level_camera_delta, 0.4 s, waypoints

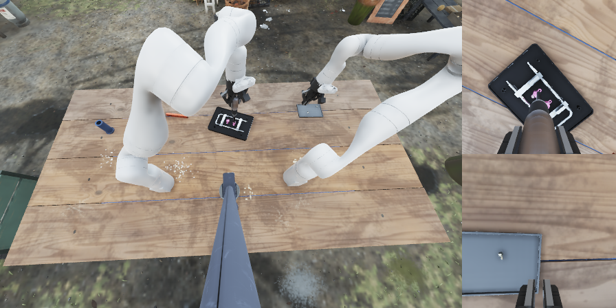R 429 710 598, -13 99 -2, -99 -13 -7, 8. L 17 579 489, 0 100 -1, -87 0 -50, 34. Camera 800, 0 93 36, 100 0 0

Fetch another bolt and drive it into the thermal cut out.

R539536498503483486501 L500498500500500500466
